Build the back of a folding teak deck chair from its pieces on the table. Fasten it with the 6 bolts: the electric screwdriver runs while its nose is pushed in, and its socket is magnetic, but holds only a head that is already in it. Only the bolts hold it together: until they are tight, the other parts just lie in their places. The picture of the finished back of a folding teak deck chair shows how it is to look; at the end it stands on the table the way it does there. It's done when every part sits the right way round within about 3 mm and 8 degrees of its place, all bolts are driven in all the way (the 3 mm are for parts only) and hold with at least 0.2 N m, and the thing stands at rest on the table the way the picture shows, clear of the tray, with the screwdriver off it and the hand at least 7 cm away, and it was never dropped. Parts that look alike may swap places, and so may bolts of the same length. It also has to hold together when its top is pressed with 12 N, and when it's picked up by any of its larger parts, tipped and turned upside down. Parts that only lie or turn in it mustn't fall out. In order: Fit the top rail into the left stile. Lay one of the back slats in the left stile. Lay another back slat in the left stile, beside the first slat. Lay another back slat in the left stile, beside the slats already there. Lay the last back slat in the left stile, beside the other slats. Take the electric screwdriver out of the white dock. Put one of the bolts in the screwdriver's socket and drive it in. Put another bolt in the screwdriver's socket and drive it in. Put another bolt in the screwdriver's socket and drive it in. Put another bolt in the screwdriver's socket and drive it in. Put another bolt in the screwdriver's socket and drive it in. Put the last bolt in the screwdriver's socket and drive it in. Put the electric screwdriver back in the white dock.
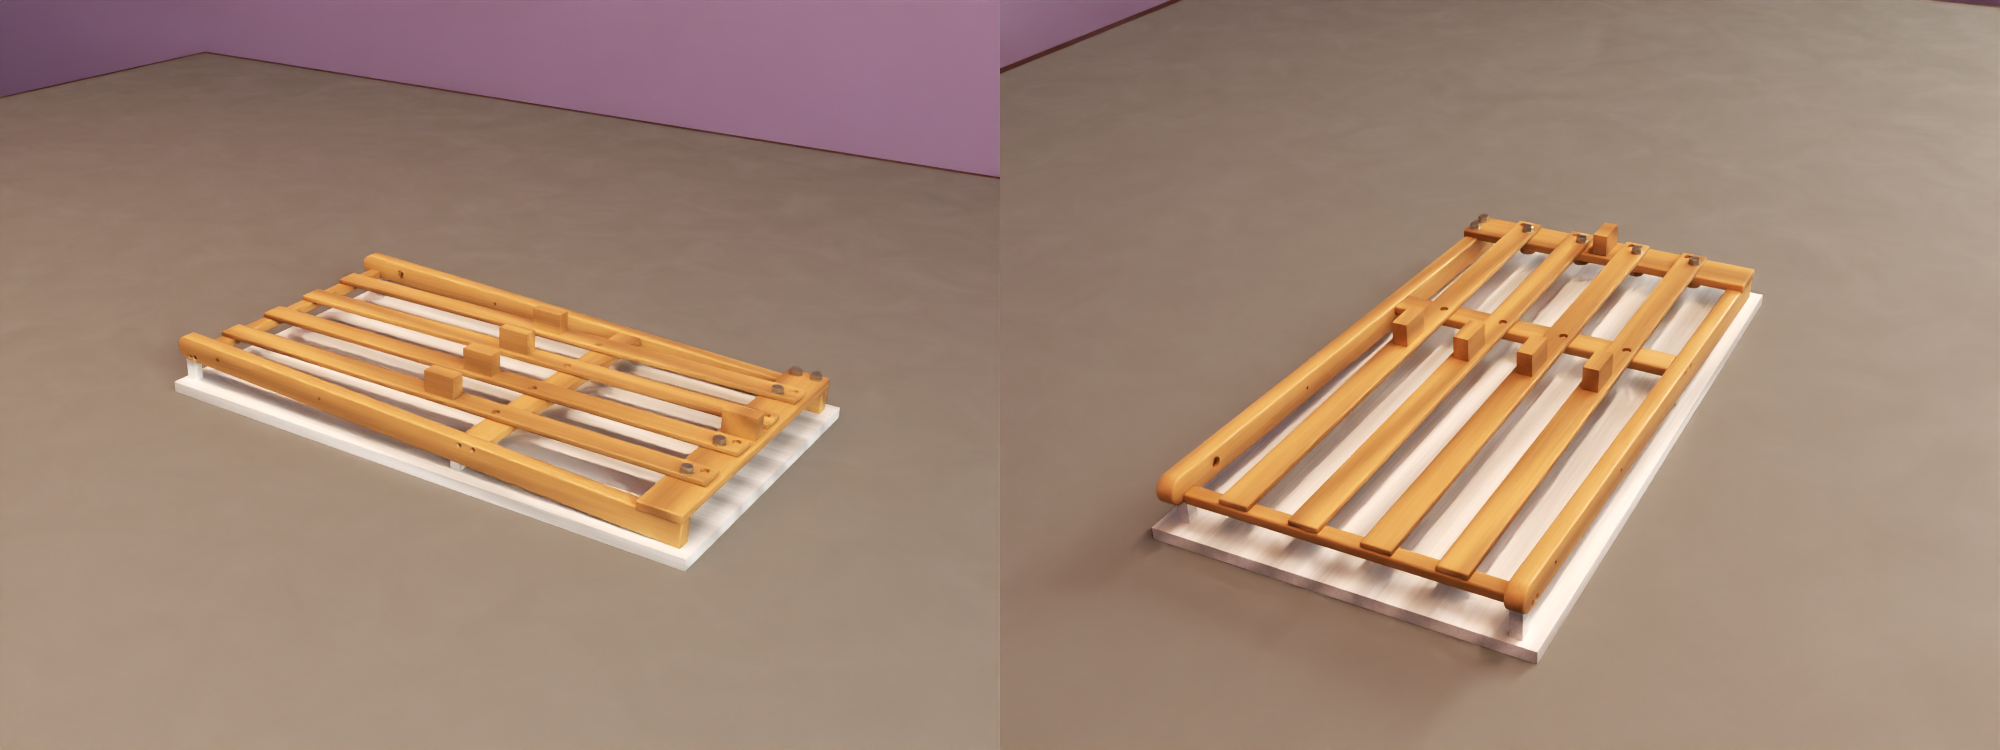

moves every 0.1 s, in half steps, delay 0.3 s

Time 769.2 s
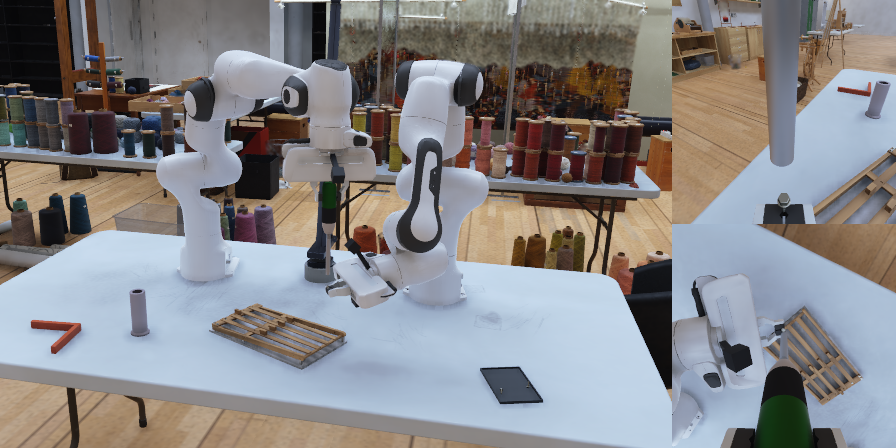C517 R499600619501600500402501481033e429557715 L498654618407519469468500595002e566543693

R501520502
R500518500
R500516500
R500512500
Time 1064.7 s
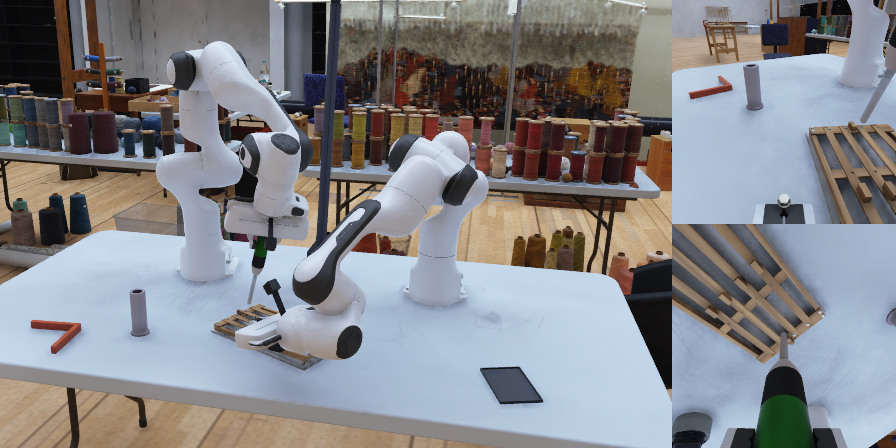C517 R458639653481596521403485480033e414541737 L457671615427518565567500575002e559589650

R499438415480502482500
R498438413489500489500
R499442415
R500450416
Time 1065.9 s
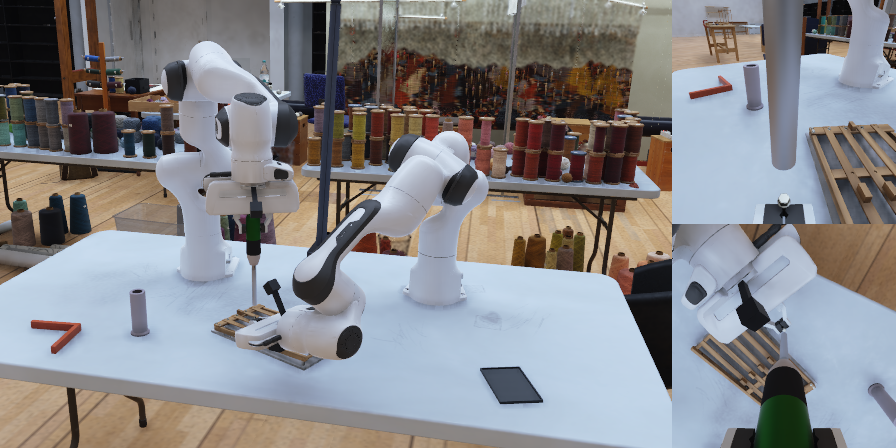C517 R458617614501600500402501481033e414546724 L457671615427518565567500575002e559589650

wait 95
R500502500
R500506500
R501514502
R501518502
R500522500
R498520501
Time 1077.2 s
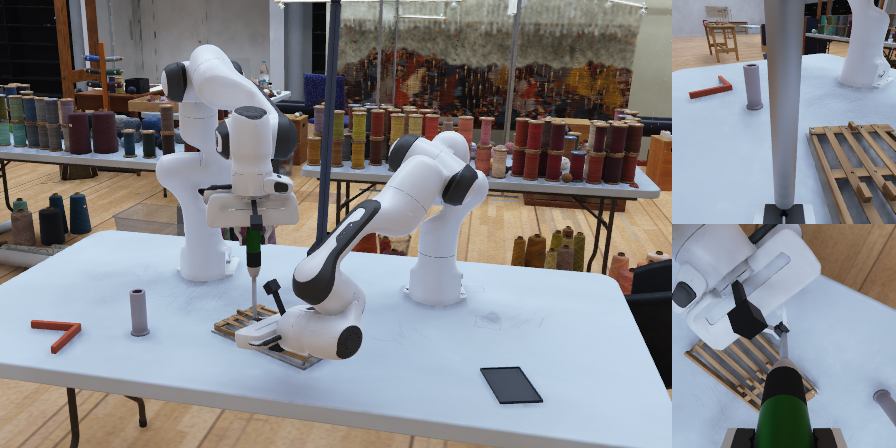C517 R458624615501600500402501482033e414547723 L457671615427518565567500575002e559589650

R500500500500536500500
R500500500500538500500
R498500501500538500500
R498500501500538500500
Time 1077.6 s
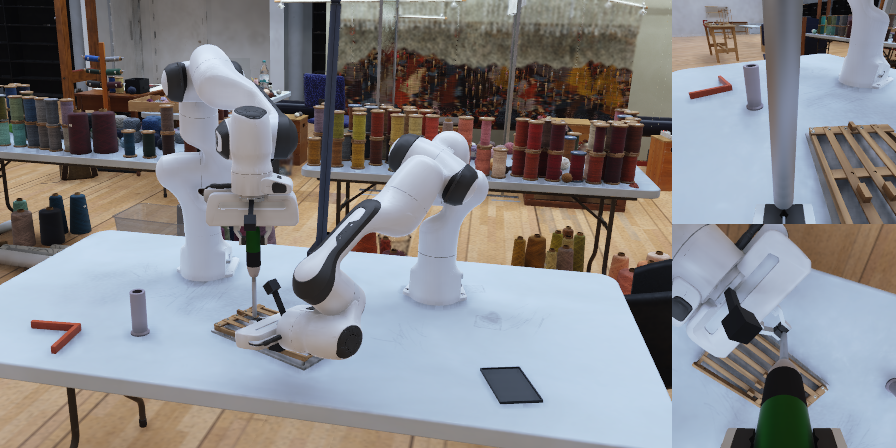C517 R458624615501600500400501498032e414547723 L457671615427518565567500575002e559588650

R500502500500538500500
R501502502500538500500
R500500500500538500500
R500500500500538500500
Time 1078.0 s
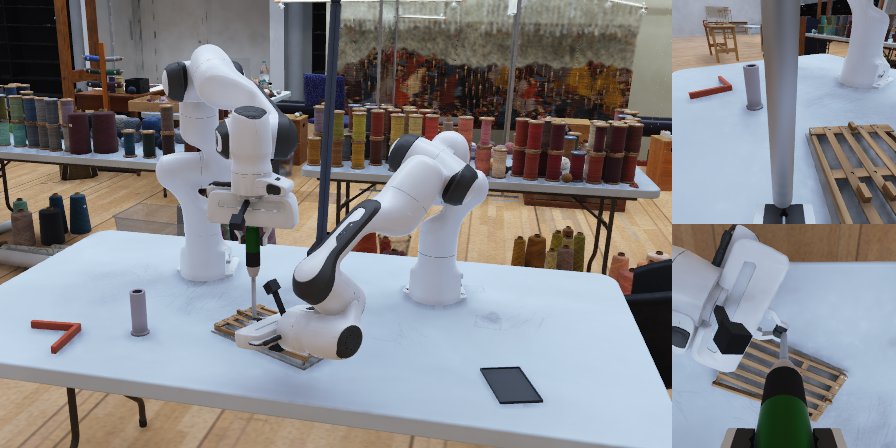C517 R458624615501600499403501526033e415547724 L457671615427518565567500575002e559589650

R500500500500538500500
R500500500498538501500
R500500500498538501500
R500500500500536500500
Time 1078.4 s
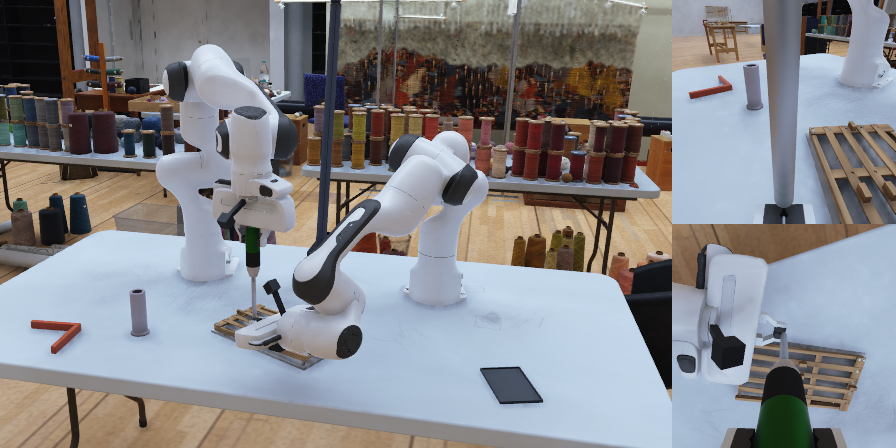C517 R458624615501600499415501552033e415547724 L457671615427518565567500575002e559588650

R498500501500536500500
R500498500500538500500
R500498500500538500500
R500498500500534500500
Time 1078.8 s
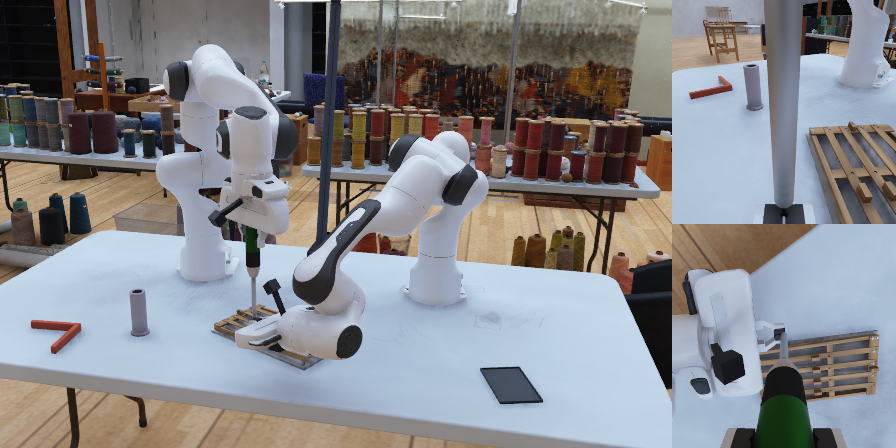C517 R458625615501600499432501574033e415547724 L457671615427518565567500575002e559588650

R500500500500522500500
hold
hold
hold
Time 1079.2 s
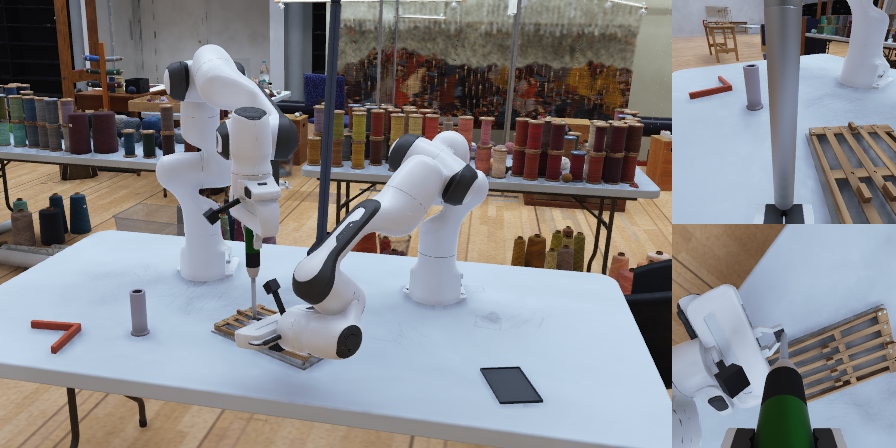C517 R458625615501600498455502589033e416547724 L457671615427518566567500575001e559588650

hold
hold
hold
hold
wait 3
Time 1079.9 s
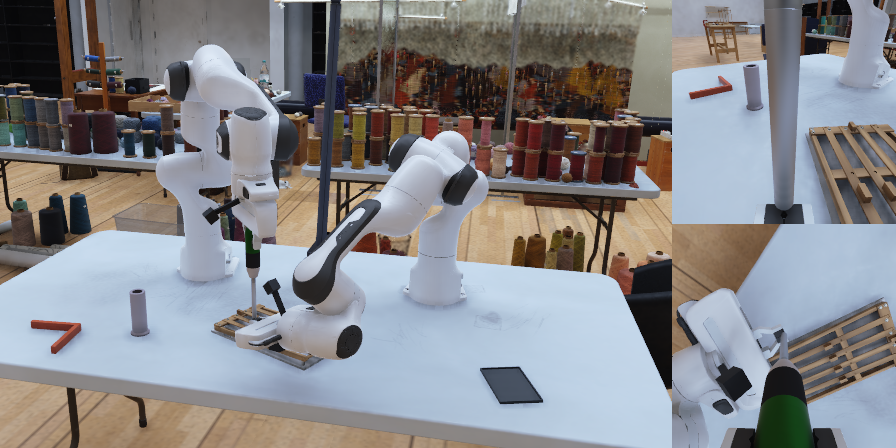C517 R458625614501600499458502591033e416547724 L457671615427518565567500575001e559588650

hold
hold
hold
hold
hold
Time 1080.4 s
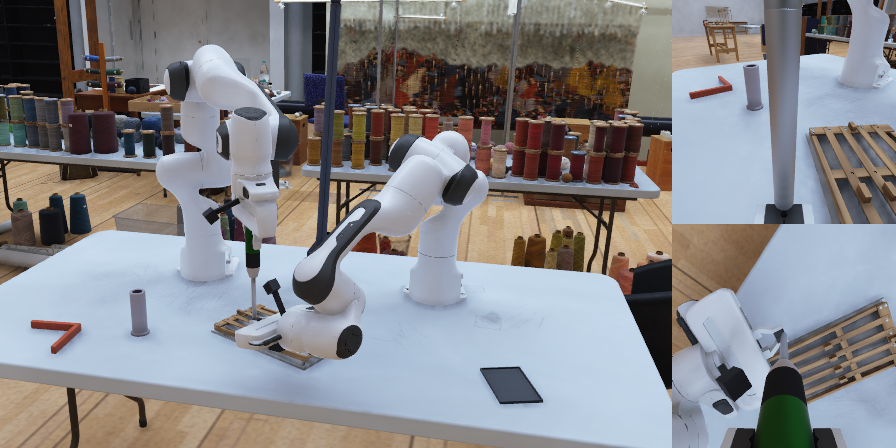C517 R458625614501600499458502591033e416547724 L457671615427518565567500575001e559588650

hold
L500500500500500500514
L500500500500500500511
hold
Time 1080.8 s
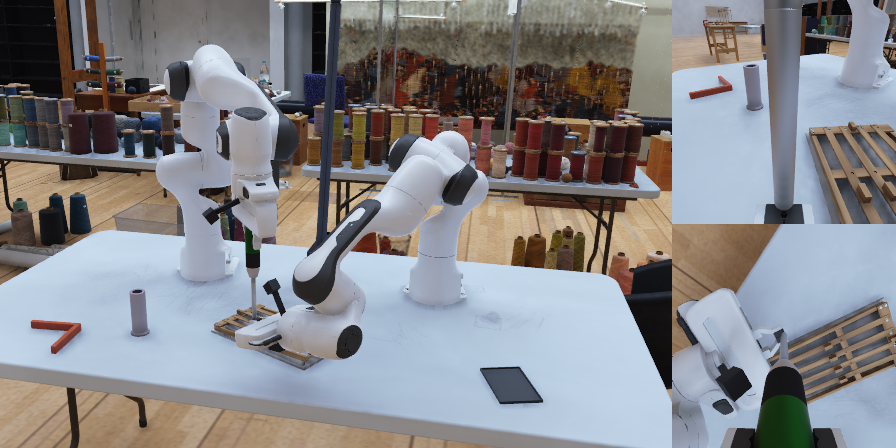C517 R458625614501600499458502591033e416547724 L457671615427518565567500575001e559588650

hold
hold
hold
hold
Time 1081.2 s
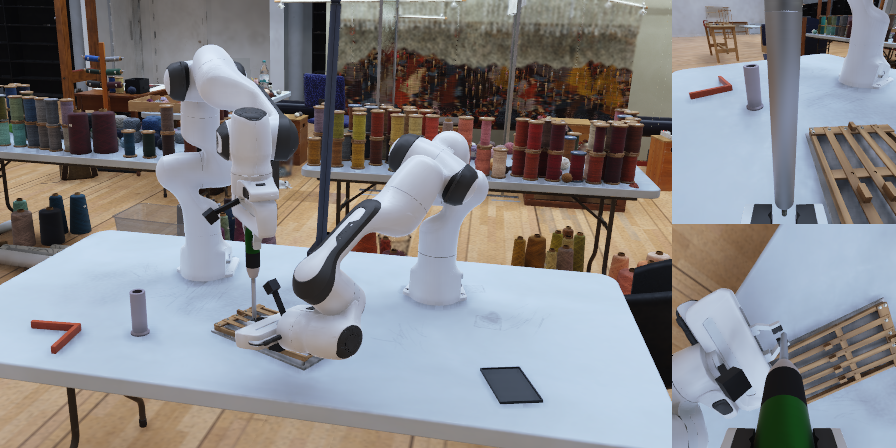C517 R458625614501600499458501591033e416547724 L457671615426518565567500575012e559588650

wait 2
R500494500
R500490500
R500486500
R500482500
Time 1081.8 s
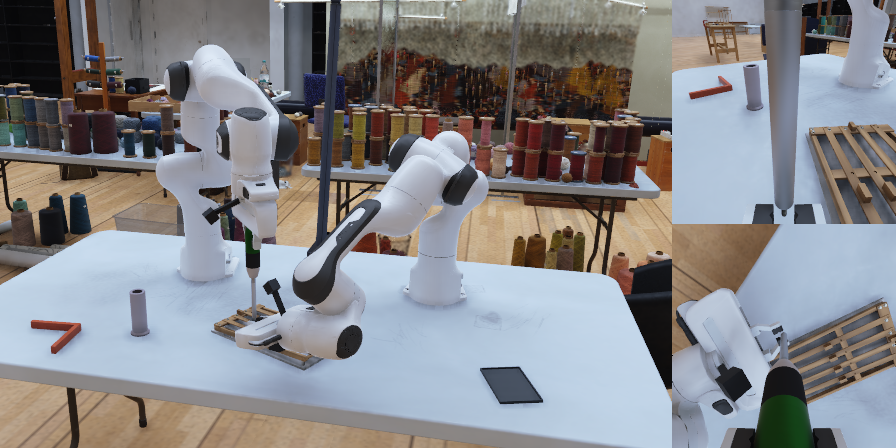C517 R458625614501600499458501591033e416547724 L457671615427518565567500575012e559588650

R500476500
R500474500
R501478502
R501486502
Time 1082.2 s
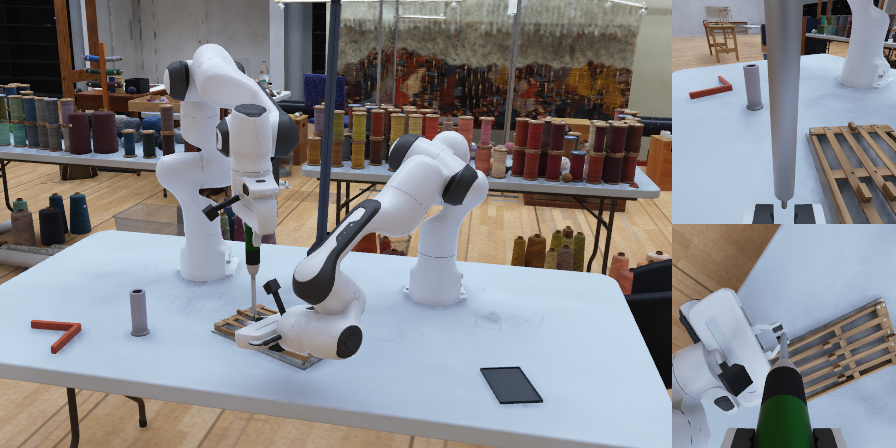C517 R458623614501600499458501591033e416546724 L457671615427518565567500575012e559588650

R500492500
hold
hold
hold
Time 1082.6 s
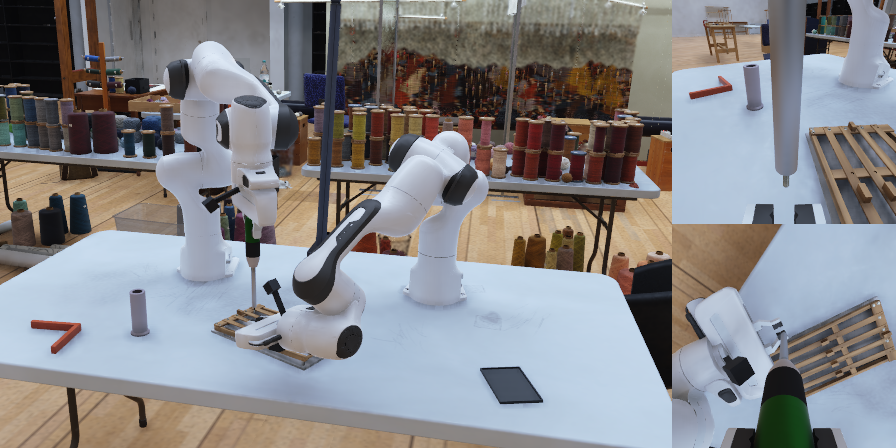C517 R458618615501600499458501591033e415546725 L457671615427518565567500575012e559588650

hold
hold
hold
hold
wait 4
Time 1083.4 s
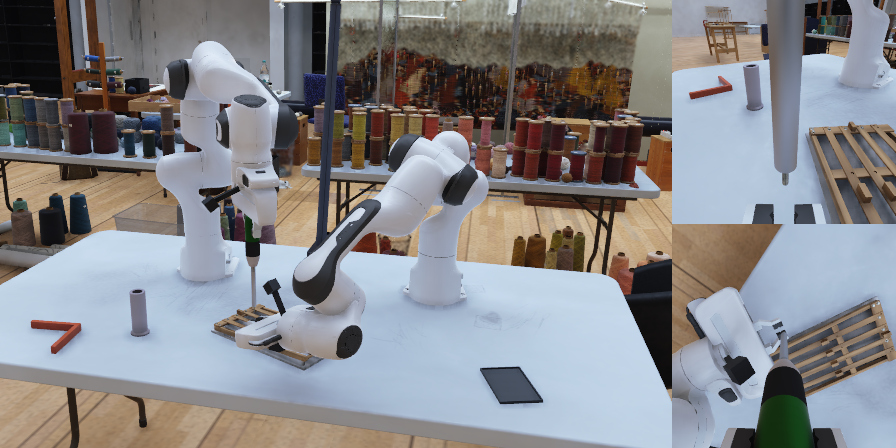C517 R458618615501600499458501591033e415546725 L457671615427518565567500575012e559588650

hold
hold
hold
hold
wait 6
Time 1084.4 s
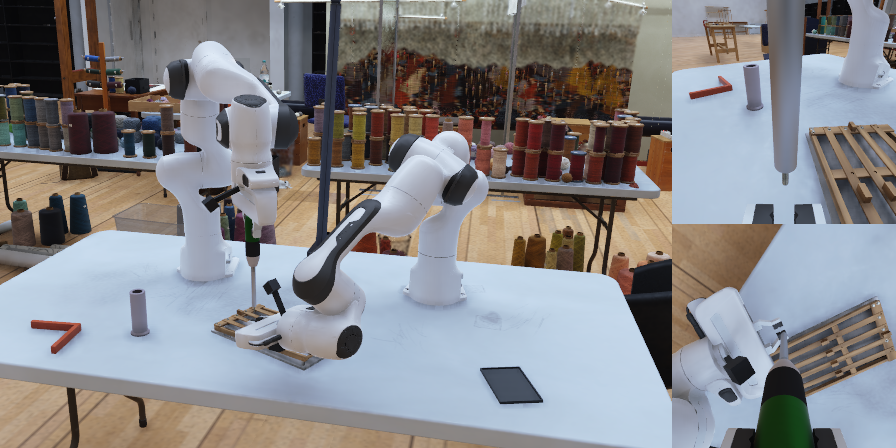C517 R458618615501600499458501591033e415546725 L457671615427518565567500575012e559588650

hold
hold
hold
hold
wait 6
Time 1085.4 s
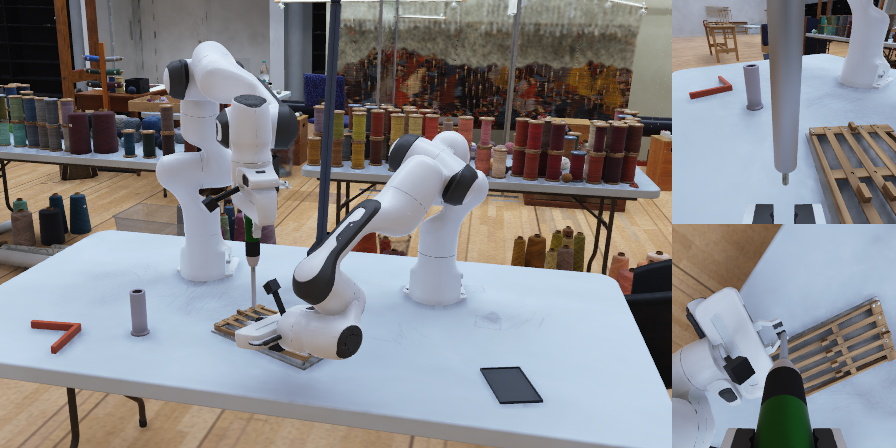C517 R458618615501600499458501591033e415546725 L457671615427518565567500575012e559588650

hold
hold
hold
hold
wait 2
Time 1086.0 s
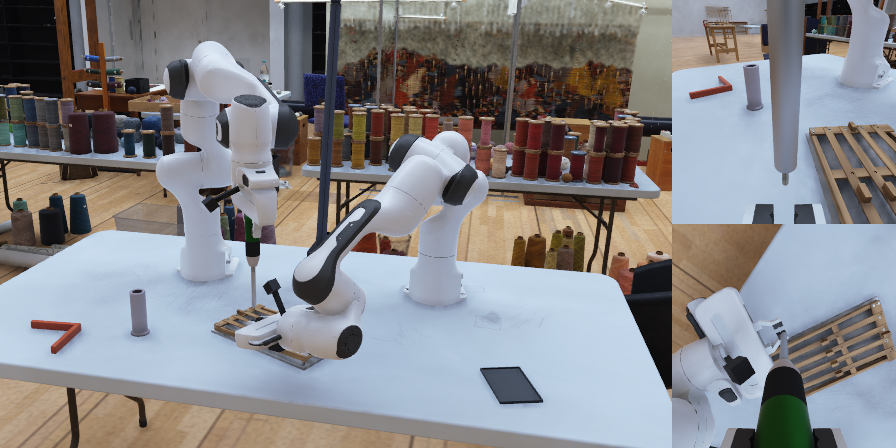C517 R458618615501600499458501591033e415546725 L457671615427518565567500575012e559588650

hold
hold
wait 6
R501498502 L502500499
R500502511 L512498491
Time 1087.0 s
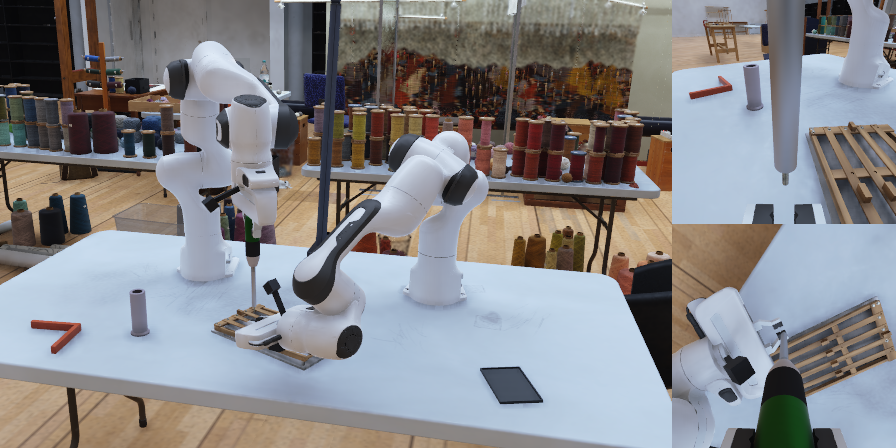C517 R458618615501600499458501591033e415546725 L457671615427518565567500575012e559588650

R499506526 L525494477
R496512549 L546484458497500497500
R492518568 L559478447495500493500
R490524583 L567472441488500485500
R491528592 L571472444480500478500
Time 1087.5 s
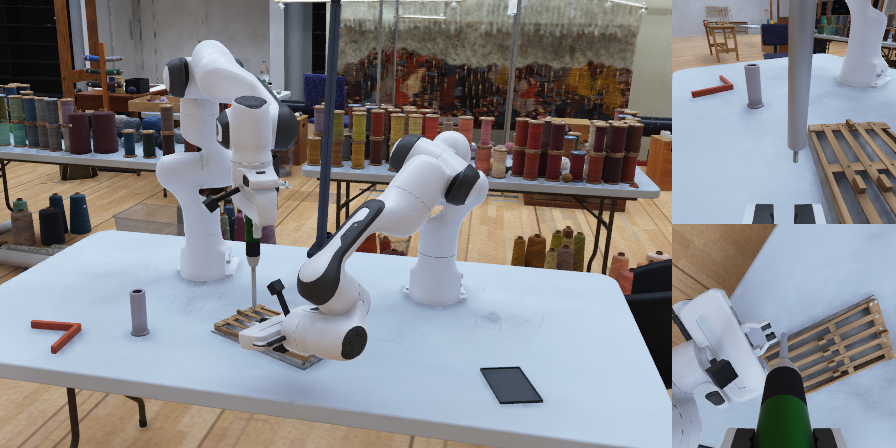C517 R458619618501600498458502591033e415545727 L460670612427518565567500575012e560588650

R488526597 L568470448475500473500
R487526598 L564474449474500472500
R487526599 L562474450474502472500
R489528599 L562472450474502472500
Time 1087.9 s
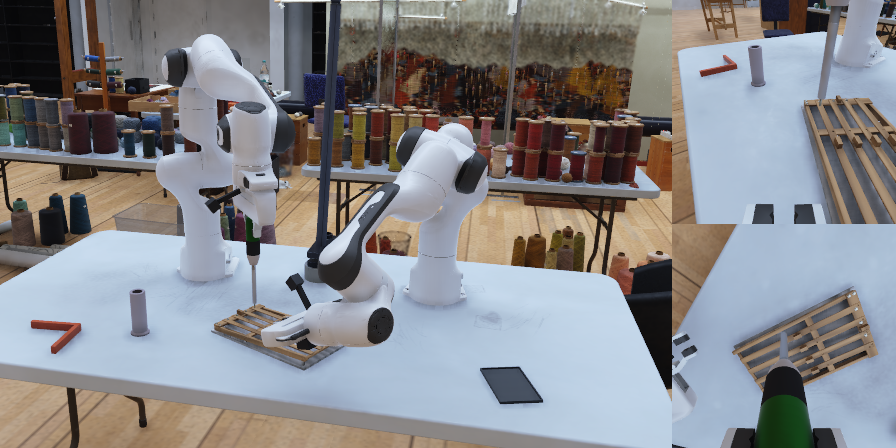C517 R456624633501600498458502591033e411539740 L473665601429530563566500575012e564583651

R489528599 L563472452473500470500
R488528597e470496567 L564472454473500470500
R492528595501500502500 L564472454471502470500
R493530593 L563474452473502470500
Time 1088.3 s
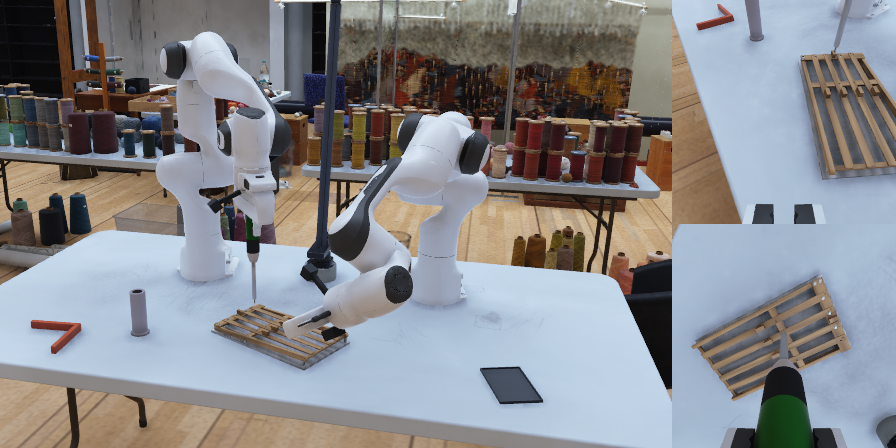C517 R453631656501600498458502591033e406536756 L488659589439558554567500575012e565574656

R492534585 L563472452473500470500
R492538572 L563472452474500472500
R494536550 L560472451474500472500
R498528527 L563476452473500470500
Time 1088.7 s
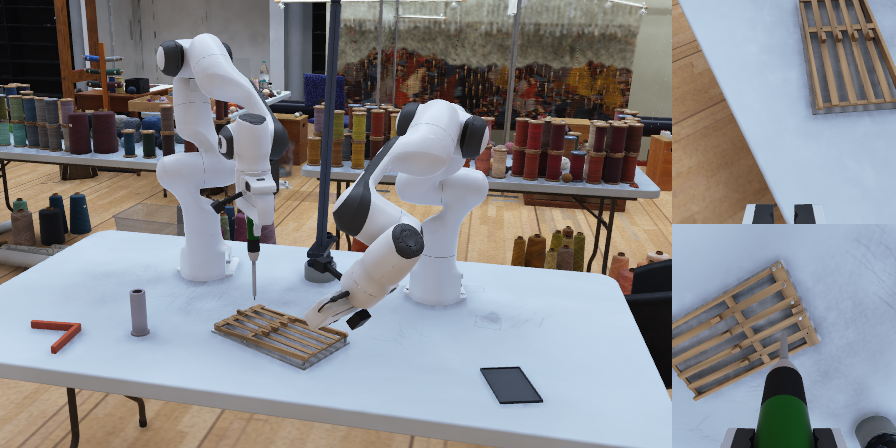C517 R451638676500600498458502591033e400536770 L501653579454578541567500574012e565567661

R500516511 L563476452473500470500
R501508502 L565474451473502470500
R500504500 L566474449473502470500
R500504500 L564472449473500470500
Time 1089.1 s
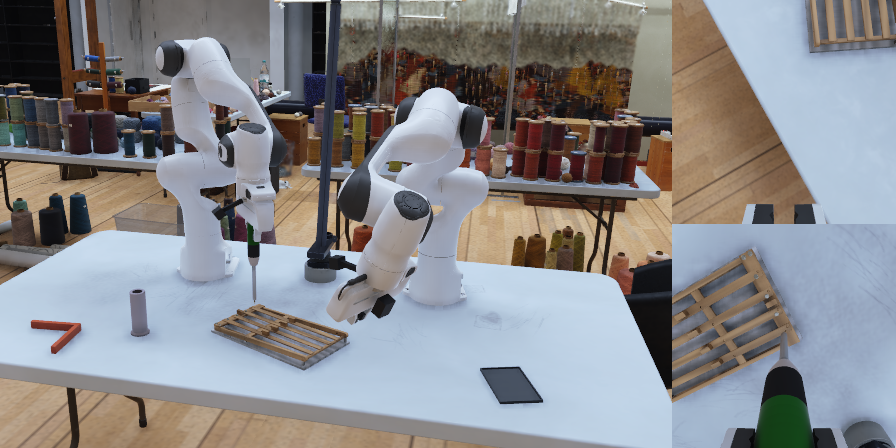C517 R450645685500600498458502591033e398537775 L515648569471592525567501574012e564563665

L566470449475500473500
L562470450479500478500
L549478460488500485500
L530484473
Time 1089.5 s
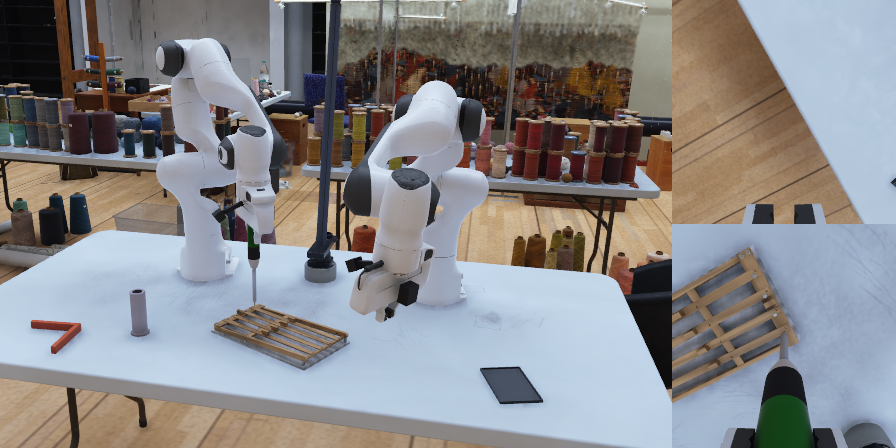C517 R450646685500600498458501591033e398536775 L529642559491599507567501574012e564561667

L515494488
hold
hold
hold
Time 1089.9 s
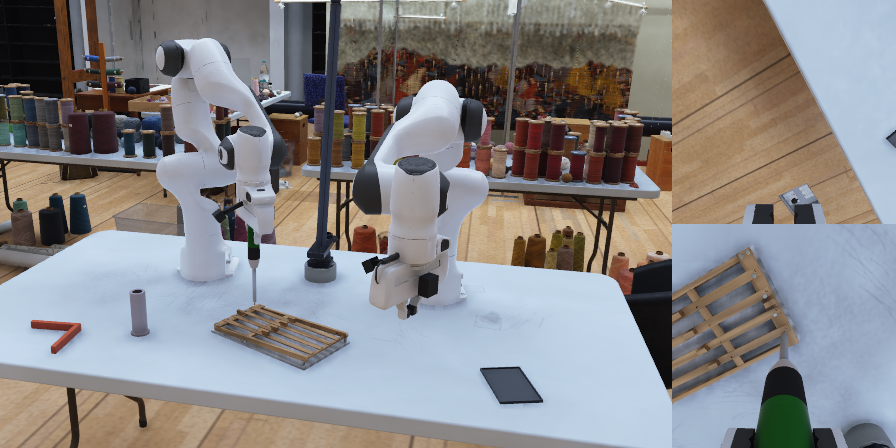C517 R450646685500600498458501591033e398536775 L538638551499600500567501574012e564561666

hold
hold
hold
hold
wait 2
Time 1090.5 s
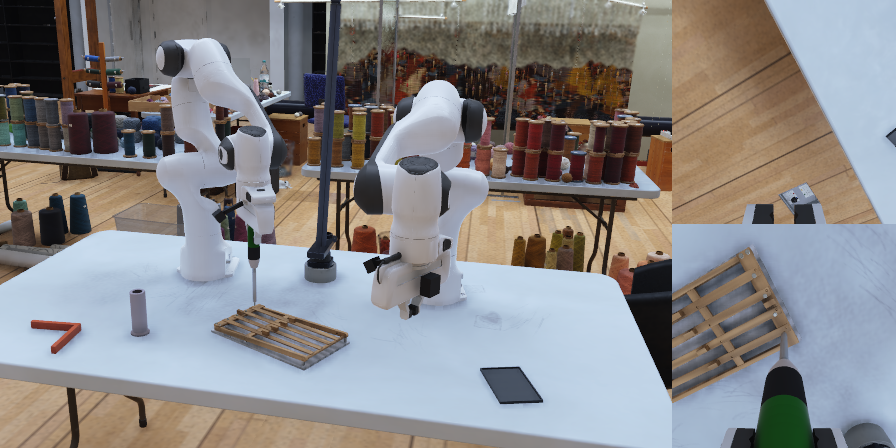C517 R450646685500600498458501591033e398536774 L538637551499600500567501574012e564562666

hold
hold
hold
hold
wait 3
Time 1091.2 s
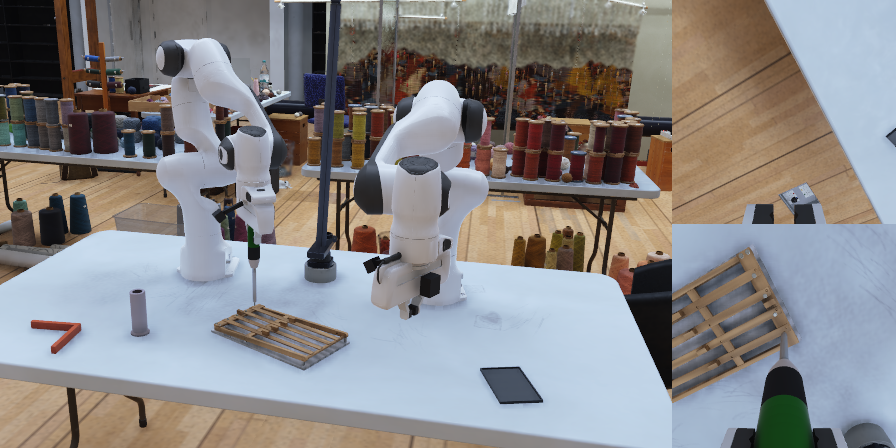C517 R450646685500600498458501591033e398536774 L538637551499600500567501574012e564562666

hold
hold
hold
hold
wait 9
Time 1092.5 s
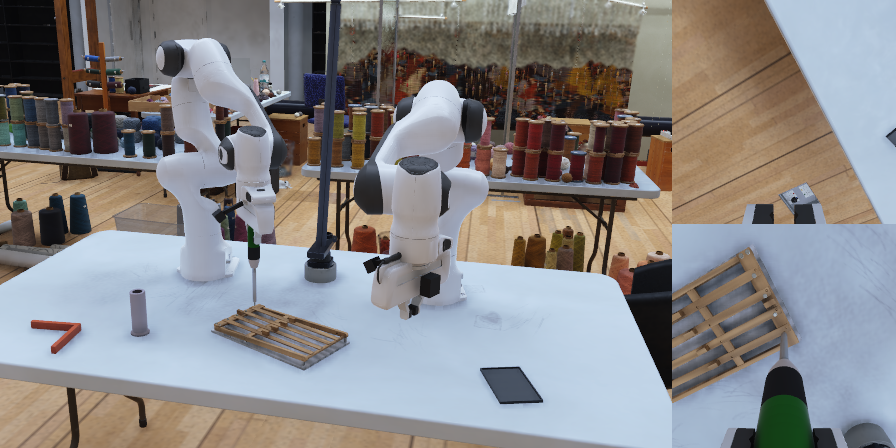C517 R450646685500600498458501591033e398536774 L538637551499600500567501574012e564562666

hold
hold
hold
hold
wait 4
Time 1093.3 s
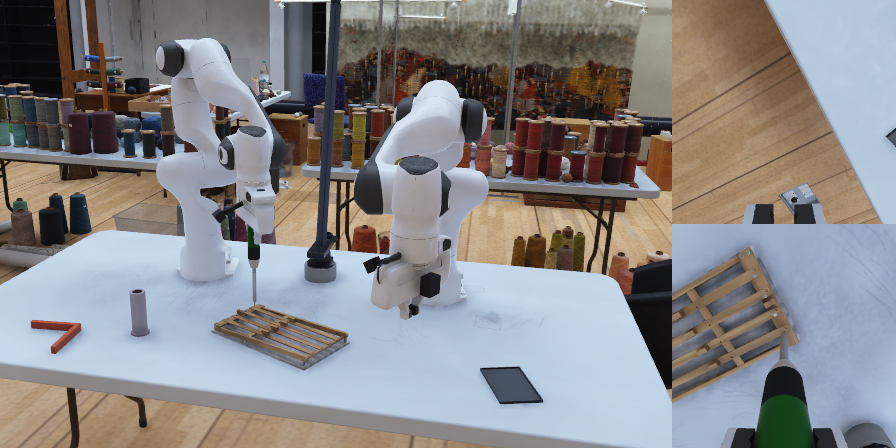C517 R450646685500600498458501591033e398536774 L538637551499600500567501574012e564562666

hold
hold
hold
hold
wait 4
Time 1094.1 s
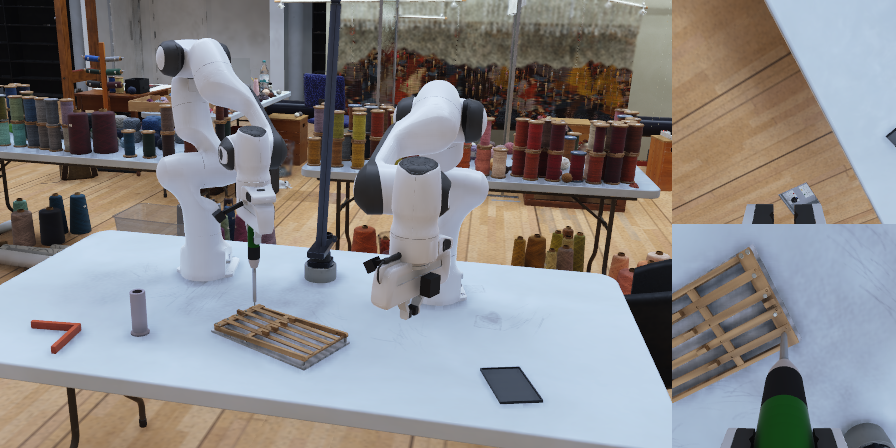C517 R450646685500600498458501591032e398536774 L538637551499600500567501574012e564562666

hold
hold
hold
hold
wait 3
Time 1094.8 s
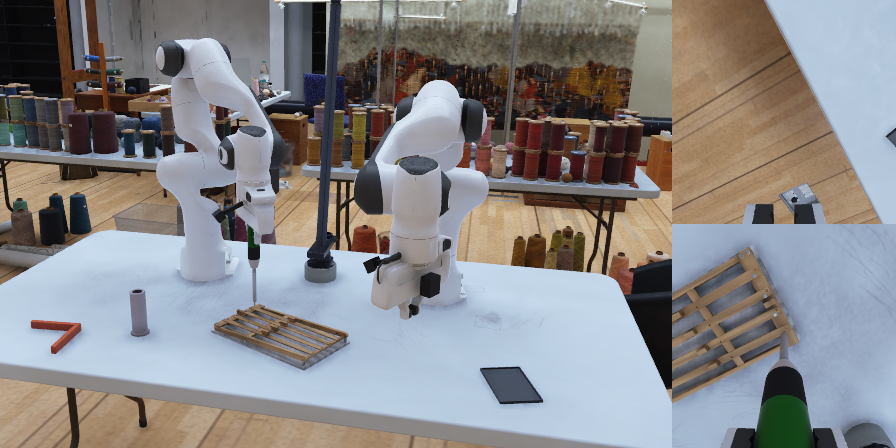C517 R450646685500600498458501591032e398536774 L538637551499600500567501574012e564562666

hold
hold
hold
hold
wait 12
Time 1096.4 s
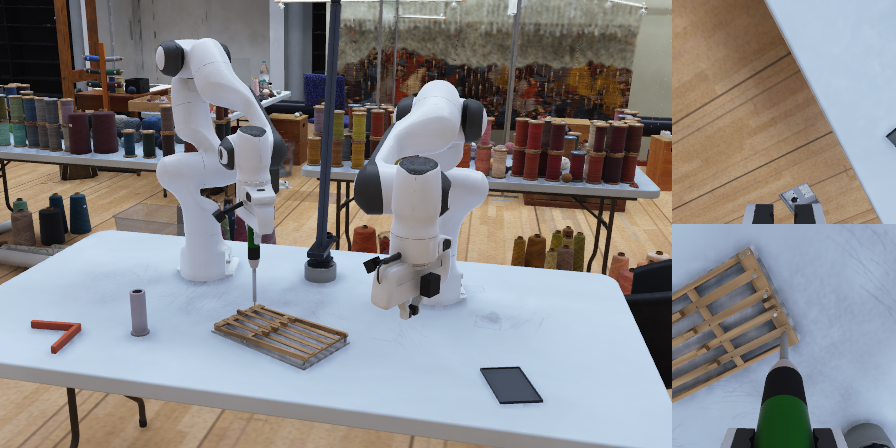C517 R450646685500600498458501591033e398536774 L538637551499600500567501574012e564562666

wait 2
R500500500
R498502501
R498504501
R500504500
hold
R500502500
R500502500
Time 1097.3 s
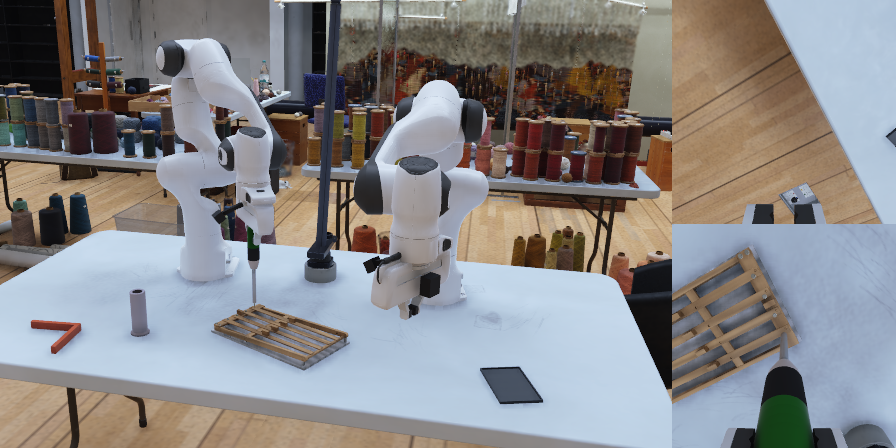C517 R450647685500600498458502591033e398536774 L538637551499600500567501574012e564562666

hold
R500502500
R500502500
hold
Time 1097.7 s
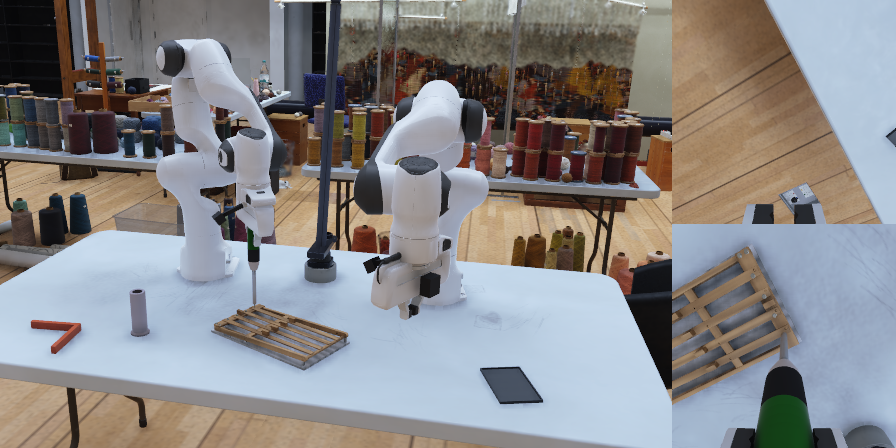C517 R450648685500600498458501591033e399536774 L538637551499600500567501574012e564562666

hold
R500498500
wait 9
R500500500
R500504500
R500506500
R500506500
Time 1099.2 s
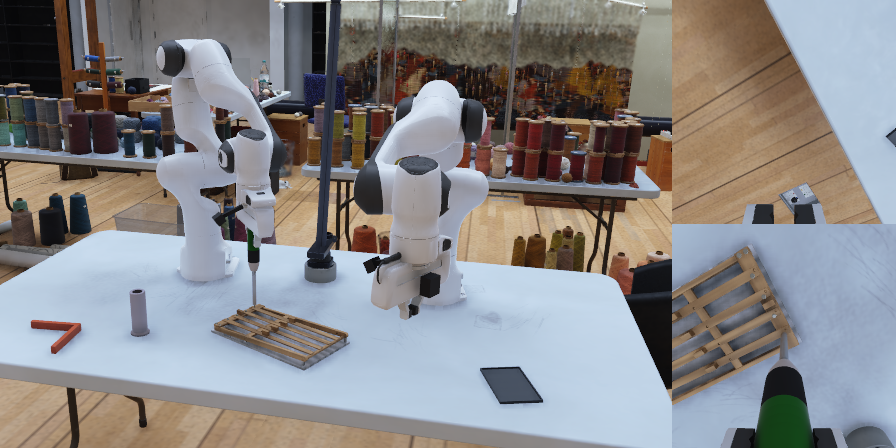C517 R450649685500600498458501591032e399536773 L538637551499600500567501574012e564562666

R500506500
R500510500
R501512502
hold
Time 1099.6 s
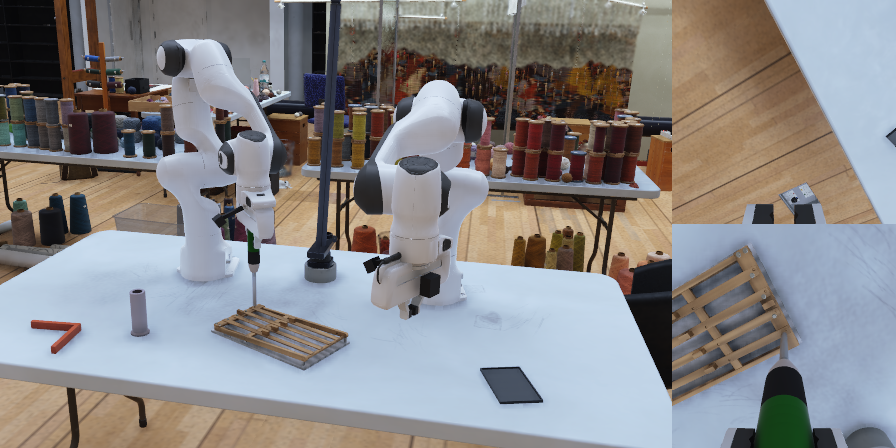C517 R450649685500600499458501591033e399536772 L538637551499600500567501574012e564562666

R499508503
hold
hold
R500508500
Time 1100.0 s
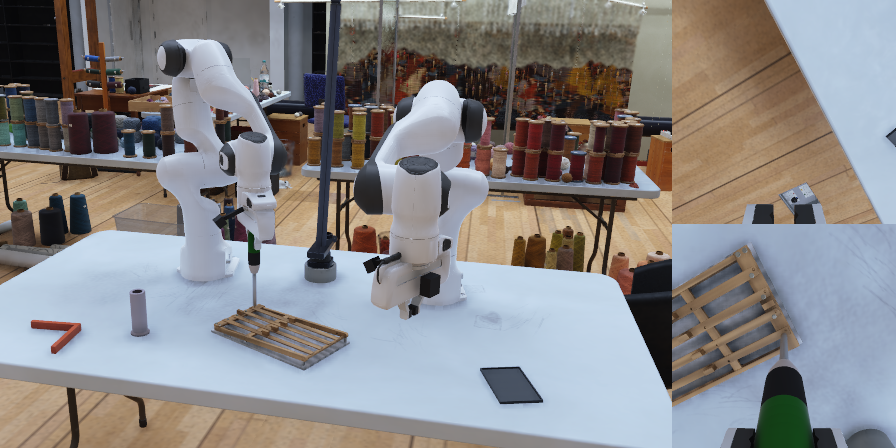C517 R450650685499600498458501591032e400536772 L538637551499600500567501574012e564562666

hold
hold
hold
hold
